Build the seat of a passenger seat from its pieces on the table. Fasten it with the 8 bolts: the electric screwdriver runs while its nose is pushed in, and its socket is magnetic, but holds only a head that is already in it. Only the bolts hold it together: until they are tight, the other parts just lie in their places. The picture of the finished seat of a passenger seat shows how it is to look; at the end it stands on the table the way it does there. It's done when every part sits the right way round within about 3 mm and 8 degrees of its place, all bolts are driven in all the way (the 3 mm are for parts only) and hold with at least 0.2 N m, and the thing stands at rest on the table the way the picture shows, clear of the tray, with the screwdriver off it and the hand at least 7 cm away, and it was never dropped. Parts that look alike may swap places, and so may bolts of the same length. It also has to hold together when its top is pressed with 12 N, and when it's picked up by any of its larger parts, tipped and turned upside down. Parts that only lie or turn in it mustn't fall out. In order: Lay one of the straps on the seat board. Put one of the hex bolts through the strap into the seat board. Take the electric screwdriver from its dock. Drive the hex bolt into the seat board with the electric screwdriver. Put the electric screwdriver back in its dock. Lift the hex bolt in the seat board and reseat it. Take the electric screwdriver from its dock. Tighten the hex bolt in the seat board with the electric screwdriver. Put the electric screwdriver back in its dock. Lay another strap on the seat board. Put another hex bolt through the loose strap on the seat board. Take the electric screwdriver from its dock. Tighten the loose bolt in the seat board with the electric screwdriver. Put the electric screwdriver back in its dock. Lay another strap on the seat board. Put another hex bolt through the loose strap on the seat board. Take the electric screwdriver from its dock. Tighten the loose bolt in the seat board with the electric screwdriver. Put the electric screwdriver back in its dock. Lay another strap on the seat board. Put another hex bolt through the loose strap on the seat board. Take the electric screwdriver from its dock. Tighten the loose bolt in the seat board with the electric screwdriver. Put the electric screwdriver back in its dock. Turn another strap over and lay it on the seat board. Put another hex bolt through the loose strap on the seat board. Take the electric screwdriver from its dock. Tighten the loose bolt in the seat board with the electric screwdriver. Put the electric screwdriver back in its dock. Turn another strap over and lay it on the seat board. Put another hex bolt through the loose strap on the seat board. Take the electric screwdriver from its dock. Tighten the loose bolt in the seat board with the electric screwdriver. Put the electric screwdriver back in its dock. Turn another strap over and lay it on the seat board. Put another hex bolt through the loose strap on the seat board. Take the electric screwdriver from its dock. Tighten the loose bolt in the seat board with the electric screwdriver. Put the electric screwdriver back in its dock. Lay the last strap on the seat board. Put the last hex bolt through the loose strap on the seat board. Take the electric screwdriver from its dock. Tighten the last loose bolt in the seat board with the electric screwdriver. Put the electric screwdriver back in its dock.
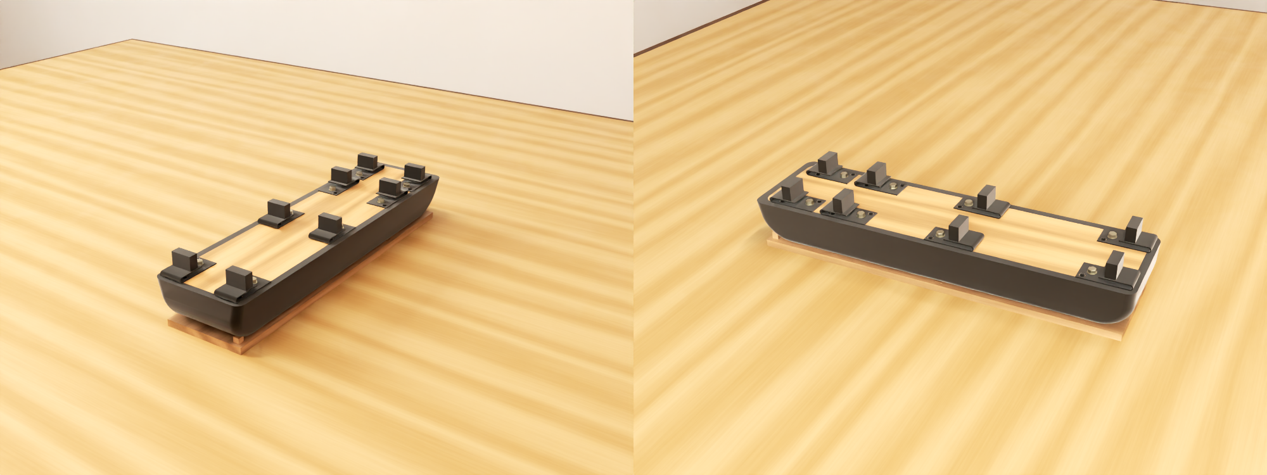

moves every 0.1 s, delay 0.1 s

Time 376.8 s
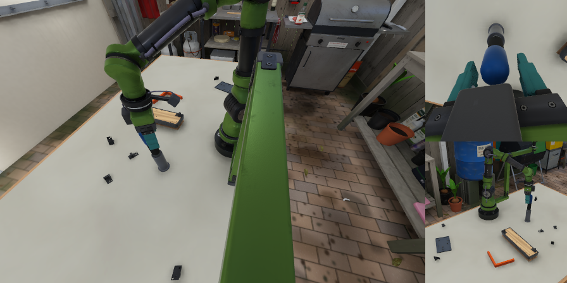C551 R451588324494600497465500594064e522501354

R471510485499508498500
R462513482498509498500
R458516485497512497500e455512479
R456519491497516496500
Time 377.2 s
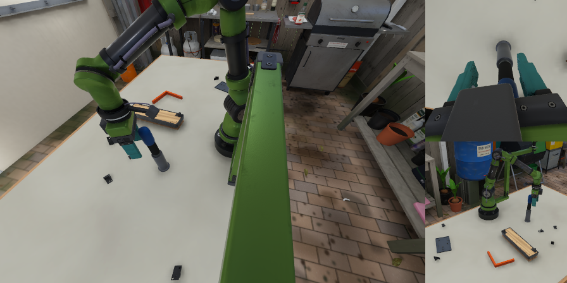C551 R437592318497600496477504597064e508503348

R458522501497521495500
R461523516497526494470
R466522527497530493500
R471521534497531492500
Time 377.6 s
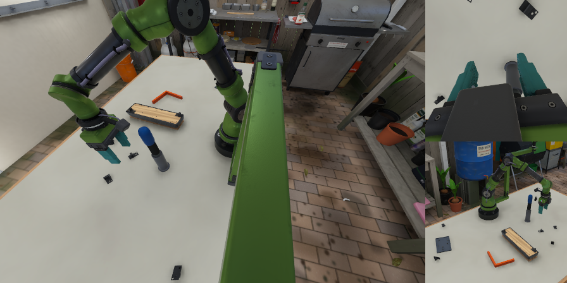C551 R420602321504600491511508599064e488511342

R476520535498530491500
R480520535499529491500
R483519531500526492500
R485517526500522492500
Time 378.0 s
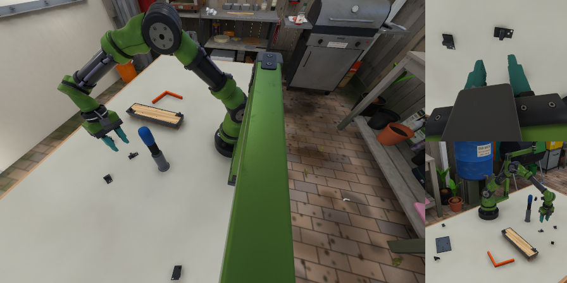C551 R410611336512598485554506584034e475520344

R487515521500517494500
R490512517500512496500
R494510511500507497500
R498508504500504499500
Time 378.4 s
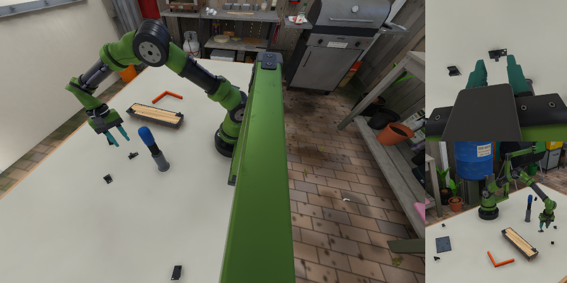C551 R405617345518597481573500568034e465529348

R500505501
R500502500
hold
hold
hold
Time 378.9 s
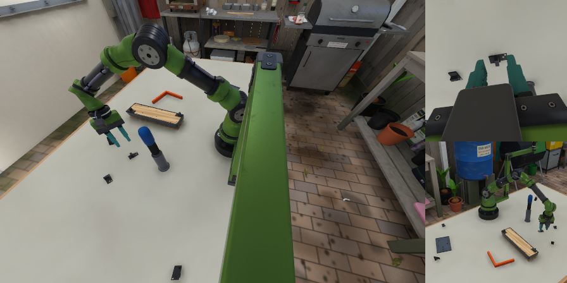C551 R405619345517597481574500567034e465529348

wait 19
R500500500501500500481
R501501498502500501500
R502502496503500502500
R505505492506500505500
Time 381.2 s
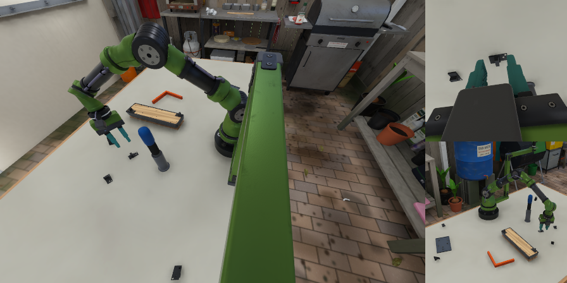C551 R405619345516597483574500567027e465529347

R507509489509500509500
R508512489509500509500
R507514490508500508500
R505514494506501506500
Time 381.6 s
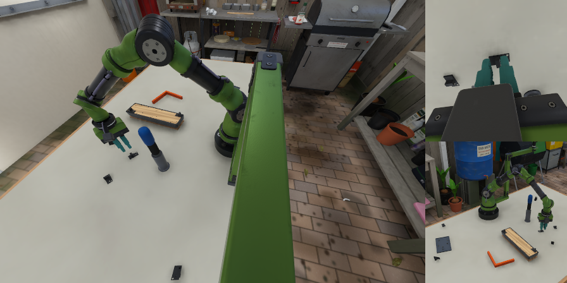C551 R408623340505600495574500567015e470525341

R504514497503501503500
R502513499501500501500
R501511499
R500506500
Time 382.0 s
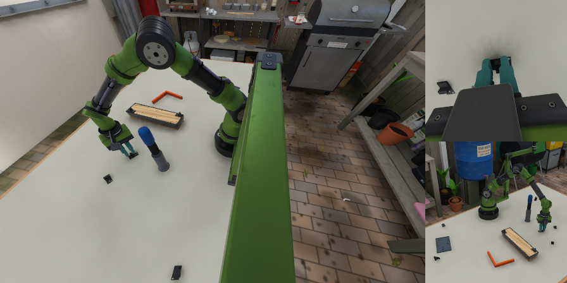C551 R409629339500600499574500567015e471525337

R500502500
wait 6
R500500500500500500485
hold
hold
hold
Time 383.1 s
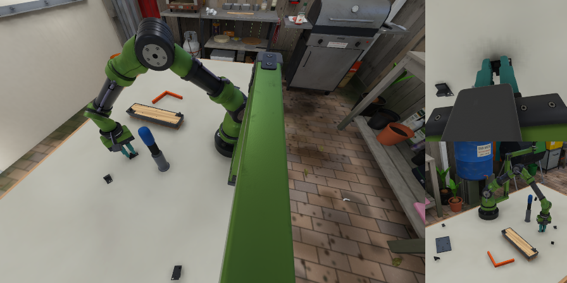C551 R409630339500600499574500567015e471525337

hold
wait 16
R500499500
R500496500
R500491501
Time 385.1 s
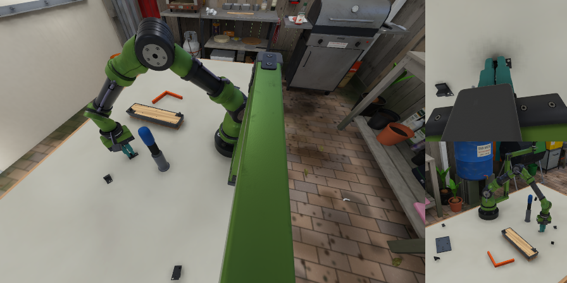C551 R409630339500600499574500567007e471525337

R499487505500502500500
R498484510500505500500
R497484516500509500500
R496486521501511500500
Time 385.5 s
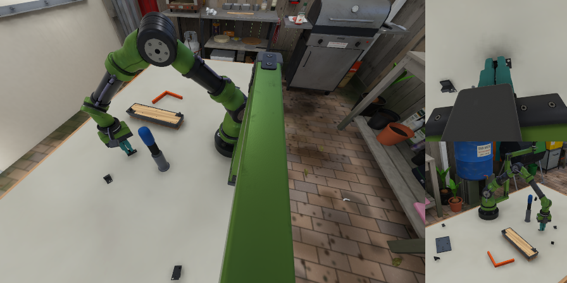C551 R409625341500600499577501564007e473523338

R497488530501515500500
R497487538500519500500
R497487545500522500500
R496487549500524500500
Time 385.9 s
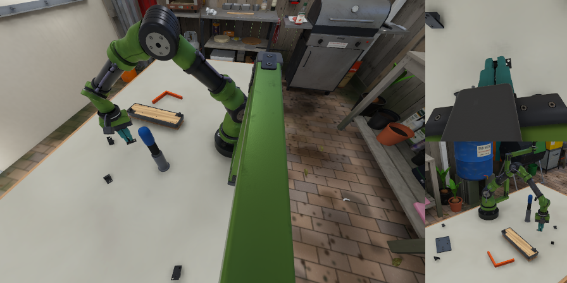C551 R408619354500600499589500545007e473521342

R495489551500526500500
R494491551500526500500
R494493550500525500500
R494494548500524500500
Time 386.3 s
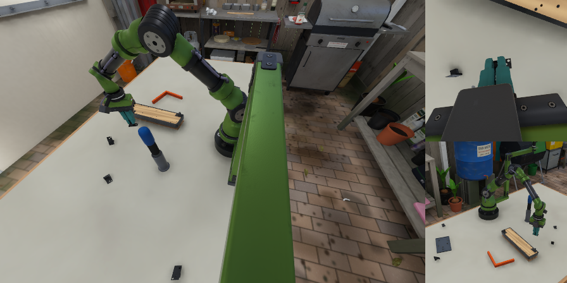C551 R406614376500600499600500509007e471523349

R495496543500521500500
R496498537500518500500
R497500528501514501500
R498502520501510501500
